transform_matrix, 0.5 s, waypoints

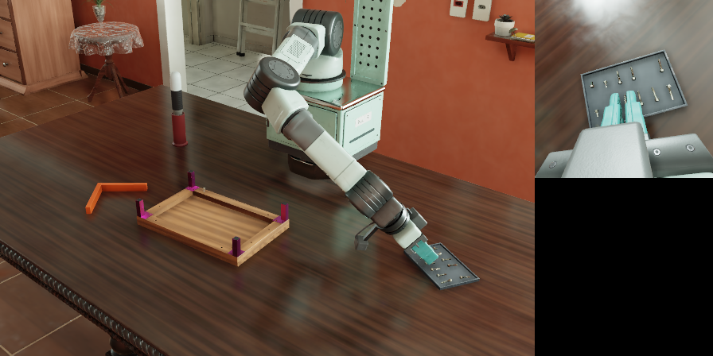R 257 478 30, -54 39 -75, 59 81 0, 10. Camera 1365 983 815, -67 -58 -46, -65 76 0
matrix: -0.602 0.591 -0.536 0.257 0.443 0.806 0.392 0.478 0.664 -0.001 -0.748 0.030; gripper: 0.010

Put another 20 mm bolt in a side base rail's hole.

matrix: -0.603 0.592 -0.535 0.257 0.443 0.806 0.392 0.477 0.664 -0.001 -0.748 0.022
